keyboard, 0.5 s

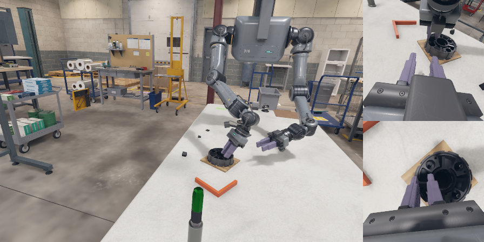R 238 480 870, -47 88 -3, -27 -11 96, 19. L 417 442 889, -91 30 -27, -29 -1 96, 31. Base. Camera 549, 1 34 94, 100 -4 0

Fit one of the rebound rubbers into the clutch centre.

R> d1 f3 s1 k2 l4 x8
